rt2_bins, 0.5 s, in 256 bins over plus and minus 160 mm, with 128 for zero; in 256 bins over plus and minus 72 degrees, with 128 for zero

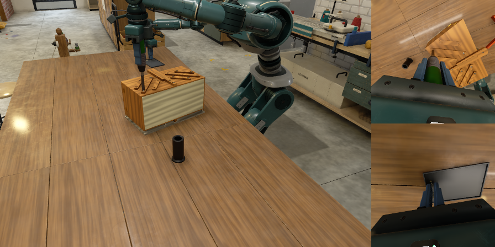R 544 -482 785, 0 0 -100, -51 86 0, 6. L 561 365 1058, 1 0 -100, -34 -94 0, 31. Base. Camera 505 1301 1373, -9 -84 -53, -99 11 0

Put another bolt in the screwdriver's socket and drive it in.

0 128 128 128 128 128 128 236 129 129 124 128 128 128 252 128 128 128
